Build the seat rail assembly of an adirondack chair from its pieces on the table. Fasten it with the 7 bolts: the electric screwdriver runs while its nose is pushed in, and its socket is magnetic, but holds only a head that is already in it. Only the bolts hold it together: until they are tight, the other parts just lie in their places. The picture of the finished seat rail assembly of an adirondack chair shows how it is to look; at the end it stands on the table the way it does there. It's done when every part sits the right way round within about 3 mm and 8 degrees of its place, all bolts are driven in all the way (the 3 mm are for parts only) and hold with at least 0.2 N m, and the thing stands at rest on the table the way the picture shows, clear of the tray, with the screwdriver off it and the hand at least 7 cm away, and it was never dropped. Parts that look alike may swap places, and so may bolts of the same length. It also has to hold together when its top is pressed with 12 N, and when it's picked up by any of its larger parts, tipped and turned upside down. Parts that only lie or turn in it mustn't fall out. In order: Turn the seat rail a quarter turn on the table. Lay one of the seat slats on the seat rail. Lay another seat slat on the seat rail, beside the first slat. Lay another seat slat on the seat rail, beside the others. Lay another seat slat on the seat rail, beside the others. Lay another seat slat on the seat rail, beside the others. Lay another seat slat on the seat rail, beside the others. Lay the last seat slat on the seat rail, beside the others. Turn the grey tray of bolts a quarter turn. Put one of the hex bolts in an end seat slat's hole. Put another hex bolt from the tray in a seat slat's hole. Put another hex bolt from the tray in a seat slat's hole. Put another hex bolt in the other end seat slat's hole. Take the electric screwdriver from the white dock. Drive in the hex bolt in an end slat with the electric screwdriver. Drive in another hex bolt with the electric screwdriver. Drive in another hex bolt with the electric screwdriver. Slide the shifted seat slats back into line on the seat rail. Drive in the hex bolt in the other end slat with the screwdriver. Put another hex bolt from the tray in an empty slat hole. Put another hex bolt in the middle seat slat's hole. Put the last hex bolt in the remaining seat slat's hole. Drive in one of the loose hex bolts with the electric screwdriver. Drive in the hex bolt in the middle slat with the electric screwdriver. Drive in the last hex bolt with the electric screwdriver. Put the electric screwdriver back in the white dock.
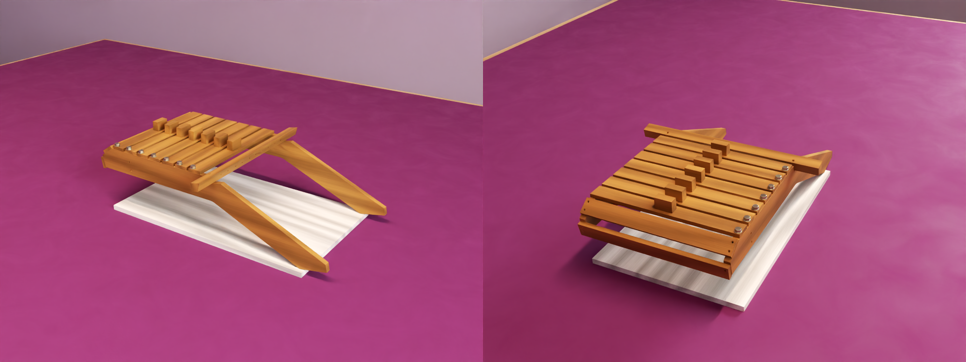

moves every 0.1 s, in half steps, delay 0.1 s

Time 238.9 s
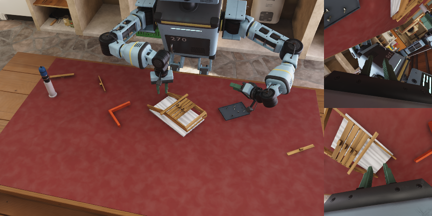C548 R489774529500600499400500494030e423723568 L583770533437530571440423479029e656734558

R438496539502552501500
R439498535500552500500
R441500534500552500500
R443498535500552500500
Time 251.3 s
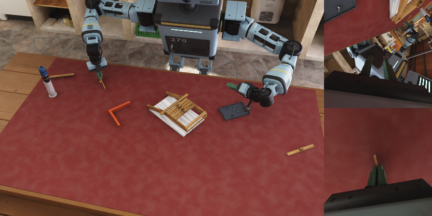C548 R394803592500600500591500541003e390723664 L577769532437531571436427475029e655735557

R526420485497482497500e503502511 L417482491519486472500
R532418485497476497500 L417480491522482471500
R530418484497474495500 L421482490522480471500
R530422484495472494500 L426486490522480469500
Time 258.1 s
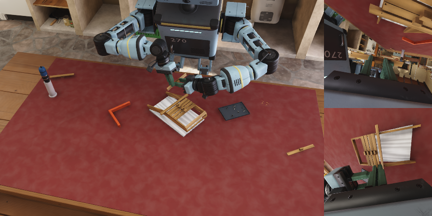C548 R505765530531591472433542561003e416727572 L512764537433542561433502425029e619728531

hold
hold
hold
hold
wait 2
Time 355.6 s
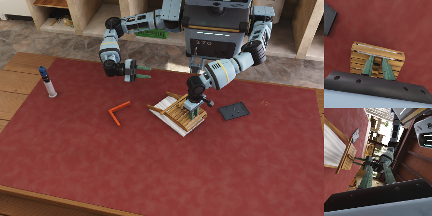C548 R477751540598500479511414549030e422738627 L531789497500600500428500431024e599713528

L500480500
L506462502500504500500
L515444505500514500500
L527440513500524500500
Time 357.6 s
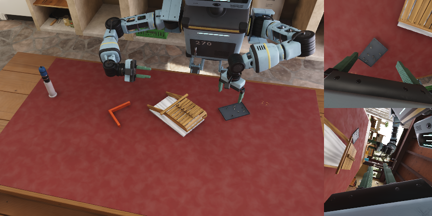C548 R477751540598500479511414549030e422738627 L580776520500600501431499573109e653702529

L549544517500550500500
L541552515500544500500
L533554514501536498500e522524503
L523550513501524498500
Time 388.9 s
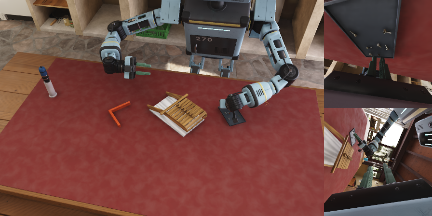C548 R477745540598500479511414549030e425744628 L581805531504577564400500506010e647751530

L501512509
L502510507
hold
L500500500
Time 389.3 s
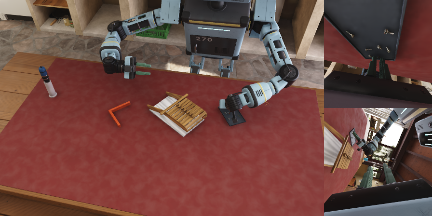C548 R477745540598500479511414549030e425744628 L582808533504577564400500506010e648752531

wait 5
L500502500
L500504500
L500506500
hold
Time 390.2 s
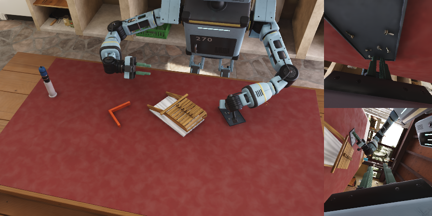C548 R477745540598500479511414549030e425744628 L582808533504577564400500506010e648752531

L500504500
hold
L500500500
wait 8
L500502500
L500504500
L500506500
hold
hold
L499506502500500500490
hold
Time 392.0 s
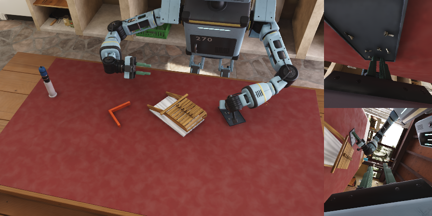C548 R477745540598500479511414549030e425744628 L582809533504577564400500506010e648753531

hold
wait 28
L500502500
L497490501
L496472501497502501500
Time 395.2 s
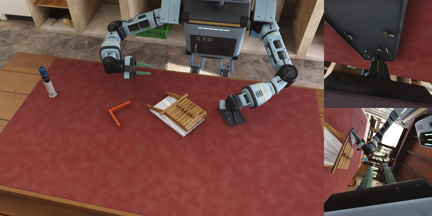C548 R477745540598500479511414549030e425744628 L581808533504577564400500506006e648753531

L490452497491504508500
L485442495483506516500
L478436495475510520500
L475432494470514522500
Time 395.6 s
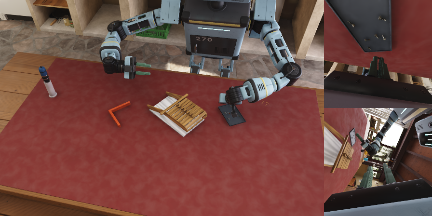C548 R477745540598500479511414549030e425744628 L579798532500583556401493510006e650749530

L473434498467514525500
L469438499465516525500
L463444499463516524500
L454452498463518524500
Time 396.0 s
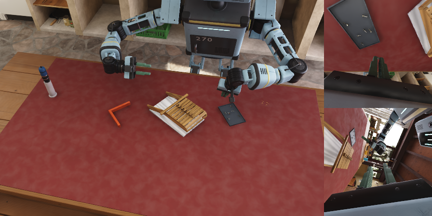C548 R477745540598500479511414549030e425744628 L573784532489593534405480525006e654742529

L445460502462518522500
L438466504460518521500
L434472503458518521500e468480488
L433482500457516518500
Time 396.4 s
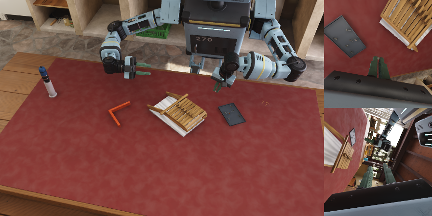C548 R477745540598500479510414549030e425744628 L561776532476597508414475544006e650738527

L431492500457516516500
L430500501458516514500
L428500503458516514500
L427504505459516512500
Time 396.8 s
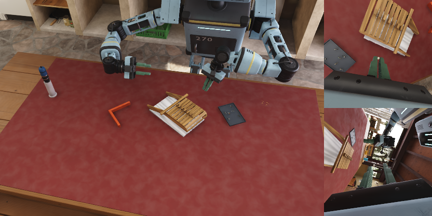C548 R477746540598500479511414549030e425744628 L546775532465592481423483561006e641736525

L432512502460514508500
L437522499464510508500
L449534495473508506500
L463540493482506503500
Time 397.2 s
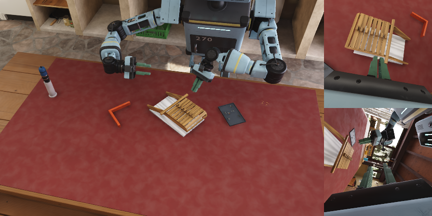C548 R477745540598500479511414549030e425744628 L531778532456581461430496571006e628738524

L476538490491502501500
L486532491
L495518494
hold
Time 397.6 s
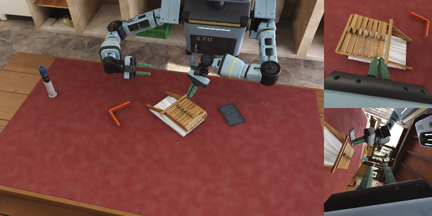C548 R477745540598500479511414549030e425744628 L527786530454578457431500572006e623742525

hold
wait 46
L496502501496502499500
L492504500495506496500
hold
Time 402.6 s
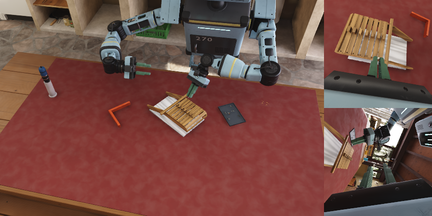C548 R477745540598500479511414549030e425744628 L526786530454578457431500573006e623743526

hold
hold
hold
L498500499
hold
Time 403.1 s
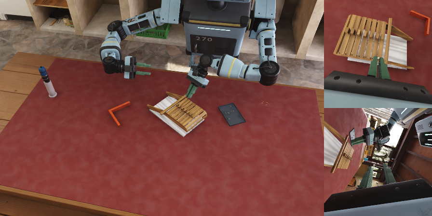C548 R477745540598500479511414549030e425744628 L526787530455578457433502574006e622742526

hold
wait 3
L499504502
L499508502498502499500
L502510501
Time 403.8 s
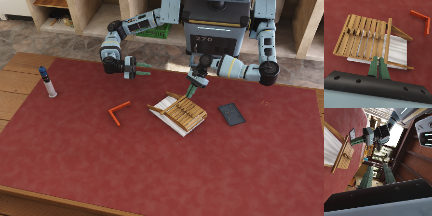C548 R477745540598500479511414549030e425744628 L525787531454578457433502574006e622742526

L502506501500500500500
L500504500
hold
hold
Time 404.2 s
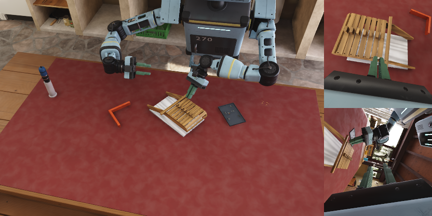C548 R477745540598500479511414549030e425744628 L526788530454578456433503575006e622743526

hold
L498500499
hold
L499500497
L501502496
L503502499
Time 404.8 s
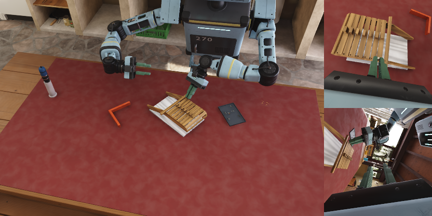C548 R477745540598500479511414549030e425744628 L525788530454578456433503575006e621743526

L503502503
L501500504
L497500503
L496500501
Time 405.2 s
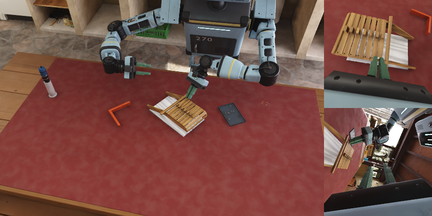C548 R477745540598500479511414549030e425744628 L526789531454578456433503575006e622743526

L496500499
L499500496
L501500496
L504500499
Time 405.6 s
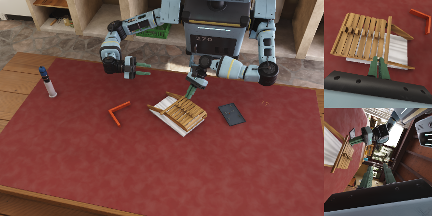C548 R477745540598500479511414549030e425744628 L525789530454578456433503575006e621743526

hold
L501502503
hold
hold
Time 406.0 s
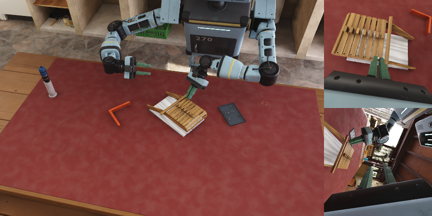C548 R477745540598500479511414549030e425744628 L525789530454578456433503575006e622743526

hold
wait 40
L500502500
hold
L500502500
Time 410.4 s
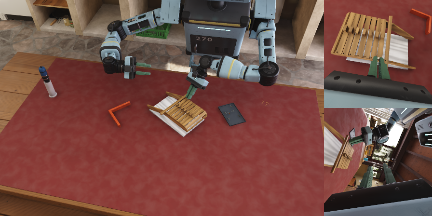C548 R477745540598500479511414549030e425744628 L525789531454578456433503575006e622743526

L500504500
hold
L501504498
hold
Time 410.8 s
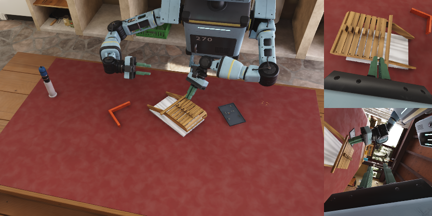C548 R477745540598500479511414549030e425744628 L525790530454578456433503575006e622744526

L500502500
L499502502
hold
L500502500
hold
L501502498
hold
L503502499
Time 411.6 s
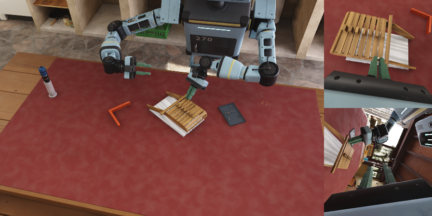C548 R477745540598500479511414549030e425744628 L525790531454577456433503575006e622744526

L502502501
L499502502
L498502499
hold
